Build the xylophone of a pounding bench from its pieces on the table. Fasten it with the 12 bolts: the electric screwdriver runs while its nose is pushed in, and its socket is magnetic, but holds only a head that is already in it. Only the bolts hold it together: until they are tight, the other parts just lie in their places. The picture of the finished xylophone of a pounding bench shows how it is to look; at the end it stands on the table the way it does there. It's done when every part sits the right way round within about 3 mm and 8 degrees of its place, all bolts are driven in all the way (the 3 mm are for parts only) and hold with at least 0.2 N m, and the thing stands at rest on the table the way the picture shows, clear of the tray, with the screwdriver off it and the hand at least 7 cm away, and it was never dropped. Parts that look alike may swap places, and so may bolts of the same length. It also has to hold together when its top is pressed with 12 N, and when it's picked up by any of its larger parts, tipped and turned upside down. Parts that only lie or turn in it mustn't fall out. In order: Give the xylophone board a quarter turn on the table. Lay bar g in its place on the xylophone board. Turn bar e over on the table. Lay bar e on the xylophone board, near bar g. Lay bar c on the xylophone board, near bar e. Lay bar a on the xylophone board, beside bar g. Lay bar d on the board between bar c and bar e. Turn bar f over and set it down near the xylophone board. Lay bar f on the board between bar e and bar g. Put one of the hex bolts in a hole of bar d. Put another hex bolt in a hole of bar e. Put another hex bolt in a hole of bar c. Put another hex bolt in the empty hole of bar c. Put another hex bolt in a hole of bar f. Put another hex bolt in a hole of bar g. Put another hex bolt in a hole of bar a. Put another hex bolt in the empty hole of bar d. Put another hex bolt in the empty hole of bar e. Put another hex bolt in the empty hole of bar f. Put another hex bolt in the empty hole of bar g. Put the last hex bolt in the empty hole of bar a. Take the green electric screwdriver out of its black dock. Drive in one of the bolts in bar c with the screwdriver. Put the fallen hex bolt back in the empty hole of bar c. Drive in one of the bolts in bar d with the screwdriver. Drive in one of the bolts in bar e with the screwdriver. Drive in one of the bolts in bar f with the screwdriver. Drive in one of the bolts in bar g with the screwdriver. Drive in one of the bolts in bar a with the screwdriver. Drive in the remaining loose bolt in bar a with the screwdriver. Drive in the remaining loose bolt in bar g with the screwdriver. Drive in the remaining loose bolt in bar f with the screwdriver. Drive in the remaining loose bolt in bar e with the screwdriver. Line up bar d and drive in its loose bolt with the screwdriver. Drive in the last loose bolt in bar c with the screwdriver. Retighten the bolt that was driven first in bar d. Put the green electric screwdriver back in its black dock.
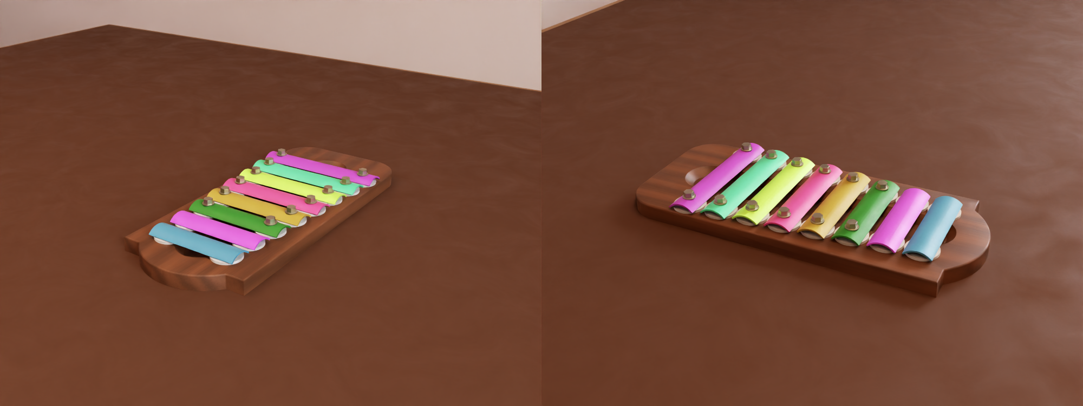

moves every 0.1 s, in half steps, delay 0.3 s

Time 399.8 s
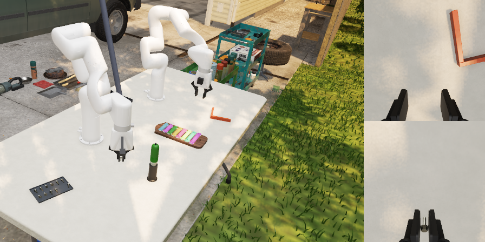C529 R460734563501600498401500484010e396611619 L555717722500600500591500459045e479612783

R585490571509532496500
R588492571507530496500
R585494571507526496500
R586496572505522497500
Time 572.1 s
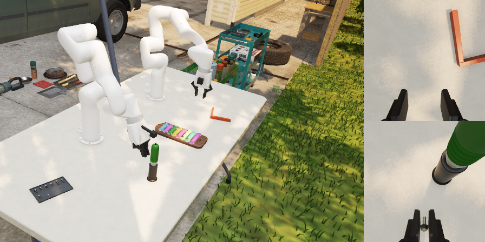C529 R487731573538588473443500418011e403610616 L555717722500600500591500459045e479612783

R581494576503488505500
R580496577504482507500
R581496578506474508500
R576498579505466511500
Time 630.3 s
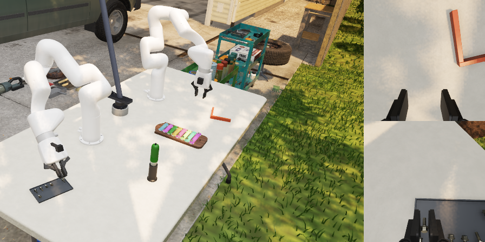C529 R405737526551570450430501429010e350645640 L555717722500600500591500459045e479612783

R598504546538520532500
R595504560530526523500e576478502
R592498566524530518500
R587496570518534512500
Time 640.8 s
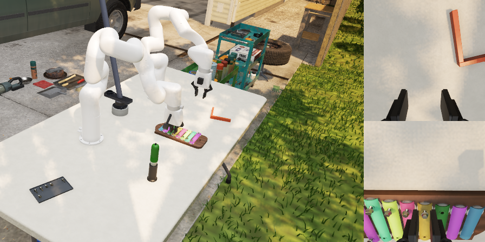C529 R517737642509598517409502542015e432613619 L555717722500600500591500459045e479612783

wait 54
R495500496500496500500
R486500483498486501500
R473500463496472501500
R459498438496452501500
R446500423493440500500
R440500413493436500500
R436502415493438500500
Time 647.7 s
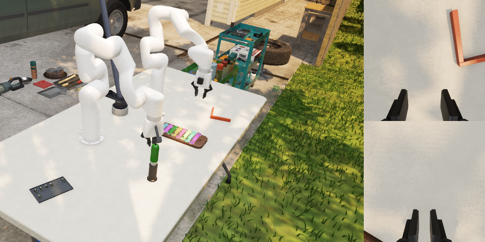C529 R488737603499599511409504458015e411610619 L555717722500600500591500459045e479612783

R427498419502496503500
R424498418503498505500
R425498420
R427498419501500504500
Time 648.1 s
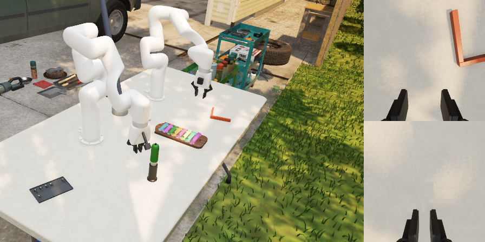C529 R472737585497599511416504446015e404610619 L555717722500600500591500459045e479612783

R423500417501500504500
R424500418
R423500419496500498500
R419500422490500492500
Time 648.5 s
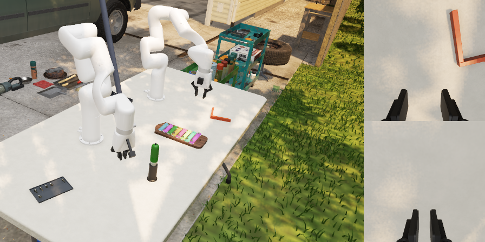C529 R456737567495599513416503446015e403610619 L555717722500600500591500459045e479612783

R419500424482500483500
R417500433475500476500
R413500438464500464500
R420498448455496458500
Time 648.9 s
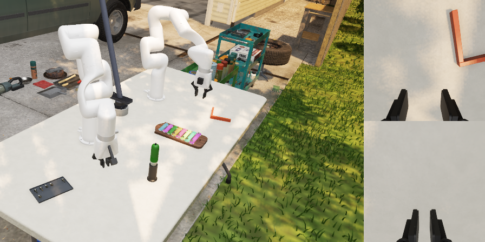C529 R439737551497599511416503445015e403610617 L555717722500600500591500459045e479612783

R420496459449498452500
R429494473446496452500
R435498481447494449500
R445500486448492451500
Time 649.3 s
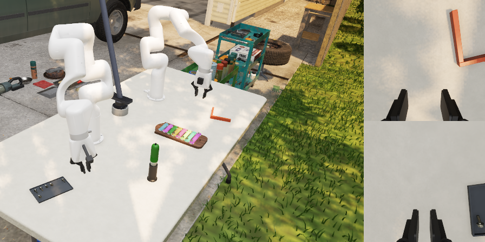C529 R421737537521597488419510443015e393612622 L555717722500600500591500459045e479612783

R448502487451494456500
R455506489460494464500e416644587
R468516492472494476500
R482524495484496487500
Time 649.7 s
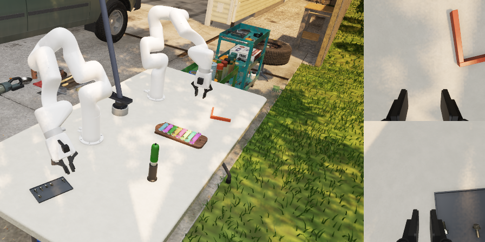C529 R407736532553573457426515434015e362630636 L555717722500600500591500459045e479612783

R493526497
R497522499
hold
R500504500
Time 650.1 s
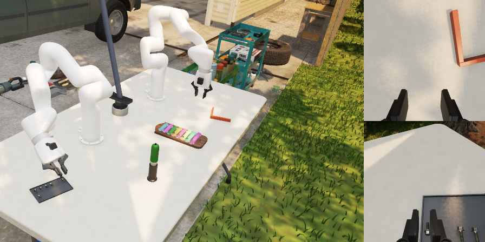C529 R400739531567550446432513428015e349654649 L555717722500600500591500459045e479612783

hold
hold
hold
hold
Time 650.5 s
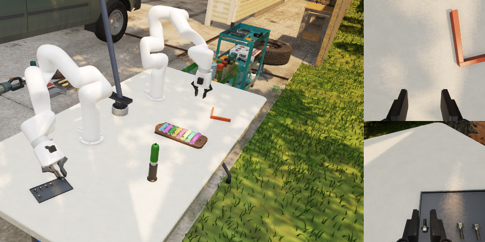C529 R400742531567550445432513428015e348656648 L555717722500600500591500459045e479612783

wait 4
R500502500499498498500
R502502499499494498500
R502504499502492499500
R502506499
R500508500500498500500
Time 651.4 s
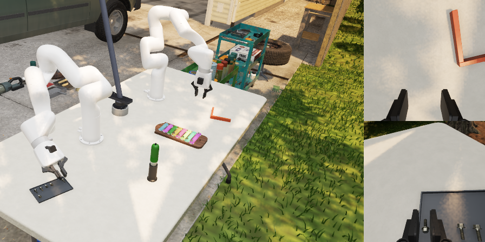C529 R400743531568549446433513427015e347656648 L555717722500600500591500459045e479612783

R500508500
R499508498
R500506500
R501504502
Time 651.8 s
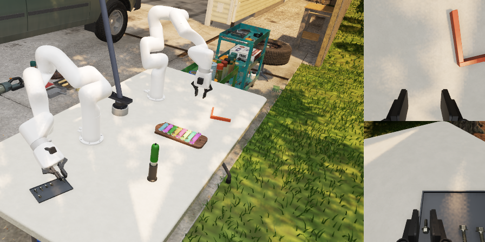C529 R400744531570549448435514425015e346657646 L555717722500600500591500459045e479612783

hold
hold
R500500500500500500493
hold
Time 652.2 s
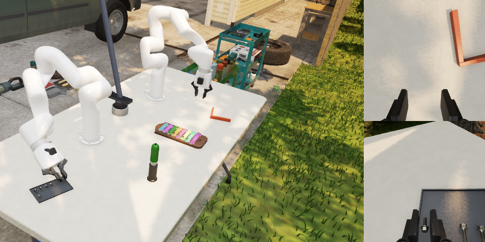C529 R400745531570549448435514425015e346657645 L555717722500600500591500459045e479612783

hold
hold
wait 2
R500500500500500500496
R500500500500500500504
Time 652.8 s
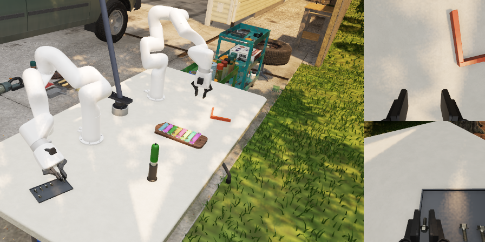C529 R400745531570549448435514425011e346657645 L555717722500600500591500459045e479612783

hold
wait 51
R500486500
R503470501503500501500
R521462498511502509500
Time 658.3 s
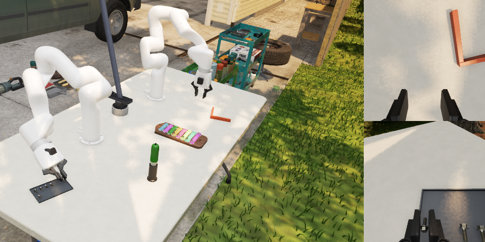C529 R400745531570549448435514425010e346657645 L555717722500600500591500459045e479612783

R543466496522506522500
R574478496535510534500
R594494497545514542500
R608500500549514549500
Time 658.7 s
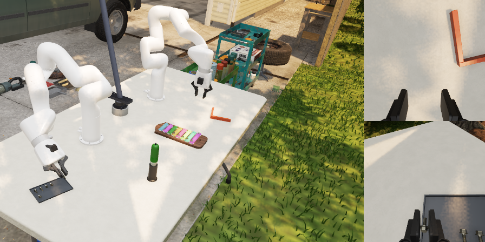C529 R403739530567555450434515427010e349652646 L555717722500600500591500459045e479612783

R606500501548514550500
R607502513544514545500
R609504526543516539500
R607504542539518534500
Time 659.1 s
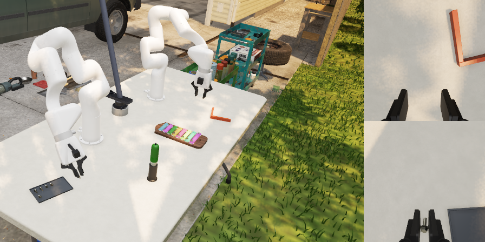C529 R421737529541586468422514439010e370622621 L555717722500600500591500459045e479612783

R596500551530522528500
R590494560522526519500
R585494566518528512500
R581494576512530507500
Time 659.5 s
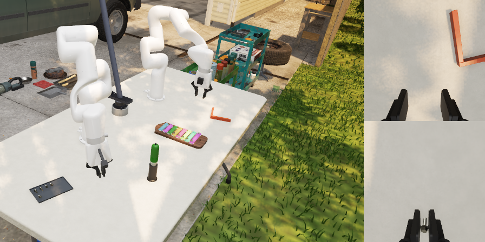C529 R444737536513599492412508453010e403610612 L555717722500600500591500459045e479612783

R576494579507530503500
R568496584503530501500
R566496586502532499500
R566496588499532498500
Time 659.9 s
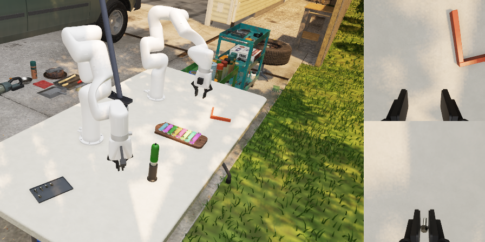C529 R461736551504600501404504472010e408610613 L555717722500600500591500459045e479612783

R565496591499530498500
R564496592501528497500
R560496594502528499500
R555498593503526501500
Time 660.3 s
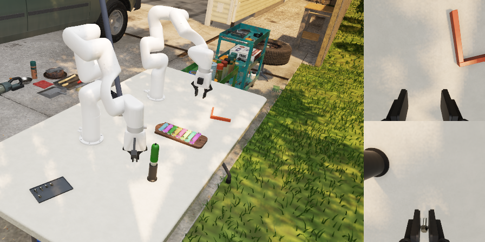C529 R475736569505600500400505495010e407610616 L555717722500600500591500459045e479612783

R556496595503522501500
R547498593503520501500
R549496599502518499500
R544498598503518498500
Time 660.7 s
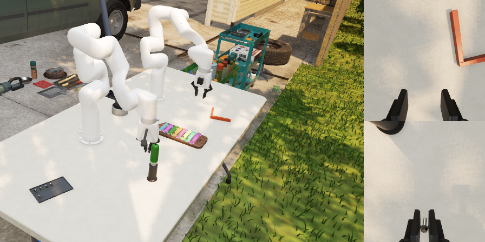C529 R488735589505600500401505514010e409610618 L555717722500600500591500459045e479612783

R542496599504516499500
R542496604504514499500
R541496602504512499500
R540498603504510499500
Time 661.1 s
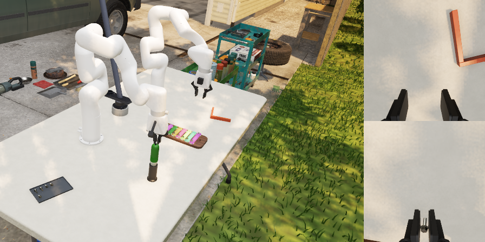C529 R498734609506600501404505528010e412610620 L555717722500600500591500459045e479612783

R539498602504510499500
R533498593504510499500
R529498579503510498500
R520506552503506498500
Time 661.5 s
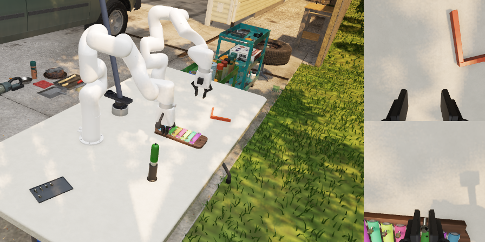C529 R507734631506600503407504536010e419610620 L555717722500600500591500459045e479612783

R509518528
R504522509
R499522503
R499514498
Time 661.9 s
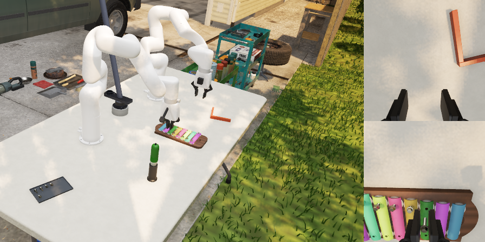C529 R512735646507600505409504541010e426612621 L555717722500600500591500459045e479612783

R499506498
hold
hold
hold
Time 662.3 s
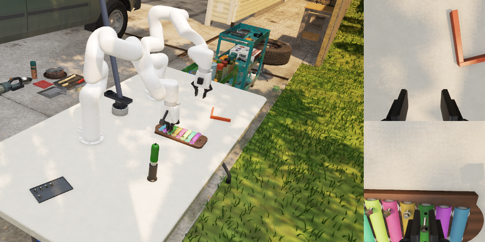C529 R512738647507600505409504541010e430613621 L555717722500600500591500459045e479612783

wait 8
R500500500500502500500
hold
hold
hold
hold
hold
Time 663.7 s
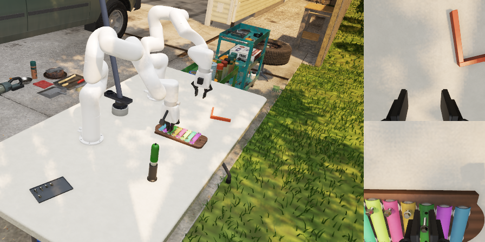C529 R512738647507600505409504542010e430613621 L555717722500600500591500459045e479612783

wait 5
R499502498
R498504497498500497500
R494506494496500493500
R493506497496500493500
hold
R498504501
hold
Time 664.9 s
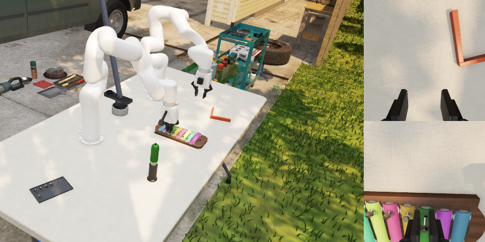C529 R511739646510599503410507542010e430612621 L555717722500600500591500459045e479612783

R500504500
hold
R501500502
R501500502
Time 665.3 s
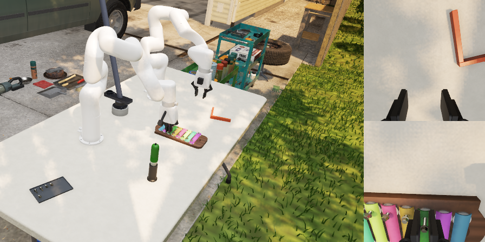C529 R511740646511599503410508542010e430612621 L555717722500600500591500459045e479612783

hold
hold
R500500500502500499500
R500502500
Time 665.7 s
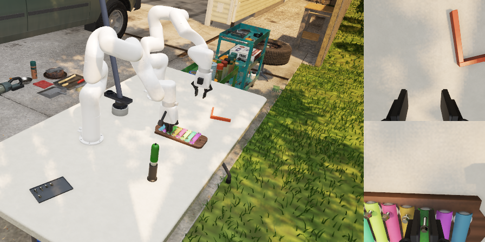C529 R511740646511599503410508542010e430613621 L555717722500600500591500459045e479612783

R499502498503500498500
R499504498505500497500
R499504498507500496500
R499506498509500496500
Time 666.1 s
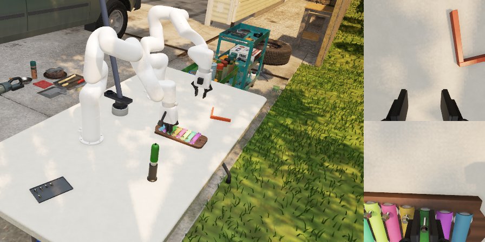C529 R511740646511599504410508542010e430613621 L555717722500600500591500459045e479612783

R499504498511500495500
R499506498511500495500
R499504498
R501504497
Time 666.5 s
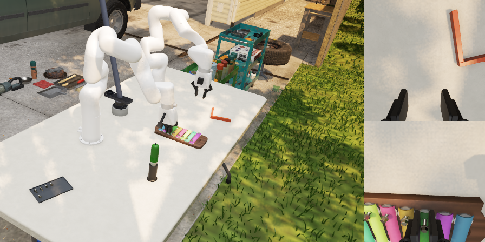C529 R511741646514599510410508543010e430612621 L555717722500600500591500459045e479612783

hold
R500502500
hold
hold
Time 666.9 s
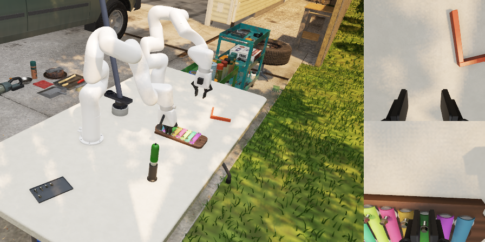C529 R511742645516598513410509543010e430613620 L555717722500600500591500459045e479612783

hold
hold
R500500500502500499514
R500500500502500499504
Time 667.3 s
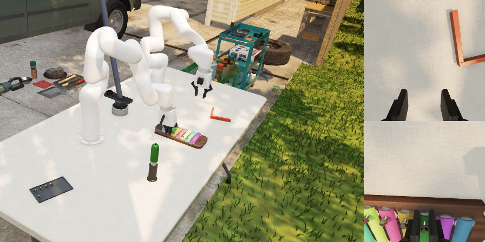C529 R511742645516598513410509543010e430613620 L555717722500600500591500459045e479612783

R500494500500500500500
R500484500
R502476499
R500476500
R500482500
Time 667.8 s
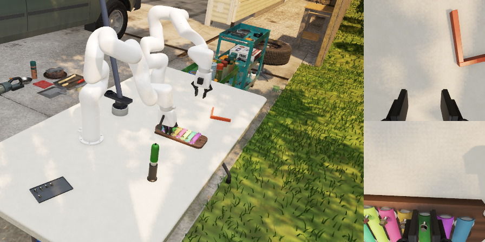C529 R511742645516598514410509543015e430612620 L555717722500600500591500459045e479612783

hold
R500498500
hold
hold
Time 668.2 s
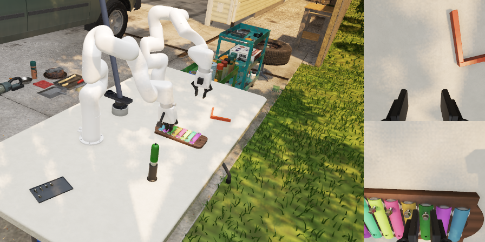C529 R511737645516598514410509543015e425611621 L555717722500600500591500459045e479612783

hold
hold
hold
hold
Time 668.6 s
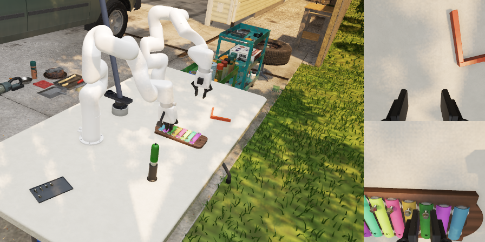C529 R511737645516598514410509543015e425611621 L555717722500600500591500459045e479612783

hold
hold
hold
hold
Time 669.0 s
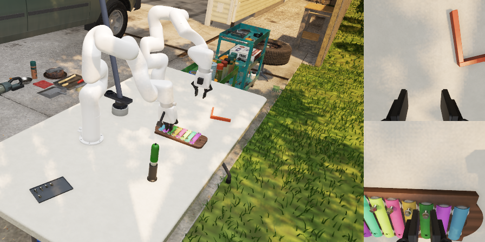C529 R511737645516598514410509543015e425611621 L555717722500600500591500459045e479612783

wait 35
R496498486498504501500
R491494468495510503500
R482492440490520507500
R472490422487526509500
R466488402484532513500
R464486399484534513500
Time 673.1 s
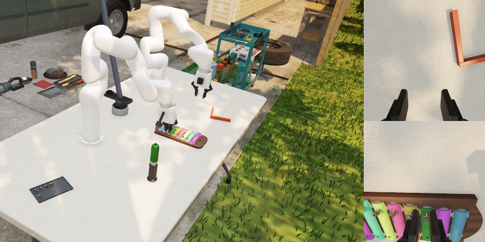C529 R510736642515598511412509546015e423611621 L555717722500600500591500459045e479612783

R456488395484536515500
R451490401485536517500
R449488402486536519500
R445488402487538520500
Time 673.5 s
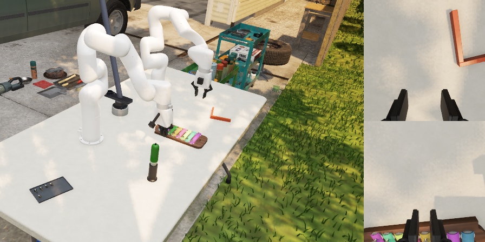C529 R503734623509600499423508563015e416610621 L555717722500600500591500459045e479612783

R440490403487538520500
R437492405488538522500
R432494408491538523500
R431494411492540524500
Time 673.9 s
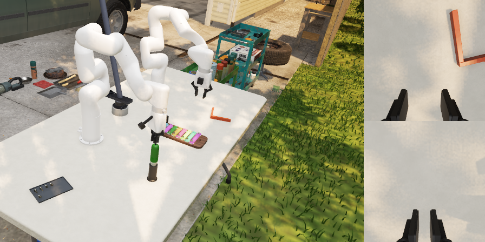C529 R492732603495599489441506581015e411610622 L555717722500600500591500459045e479612783

R426498417492540524500
R425498420494538523500
R423500419497538524500
R423500419499540524500
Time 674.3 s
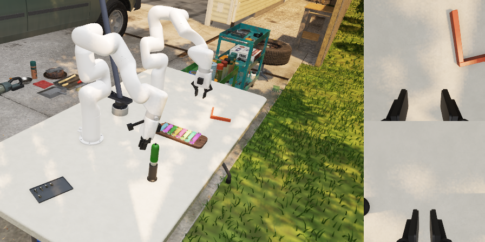C529 R478731583476596487466504594015e412610620 L555717722500600500591500459045e479612783

R424500418500540526500
R424500418502540525500
R422500422504540524500
R421500428504538524500
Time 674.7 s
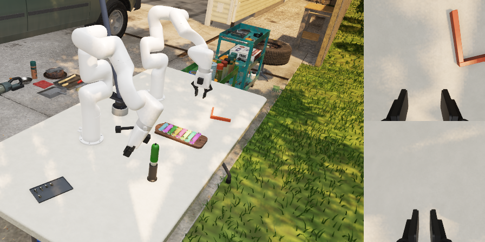C529 R462730566457590494493503600015e416610615 L555717722500600500591500459045e479612783

R418502430505538523500
R414504432508540523500
R412506436510540522500
R413508445512536521500
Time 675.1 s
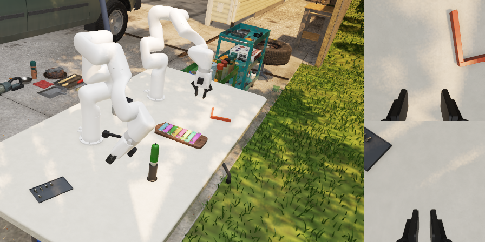C529 R445730550443581511521502598015e424613603 L555717722500600500591500459045e479612783

R405510448512536518500
R404510453512536518500
R400512454514538517500
R405514458514536514500
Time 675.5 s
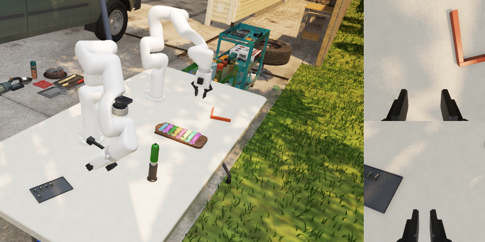C529 R427731536437570534548501588015e429619589 L555717722500600500591500459045e479612783

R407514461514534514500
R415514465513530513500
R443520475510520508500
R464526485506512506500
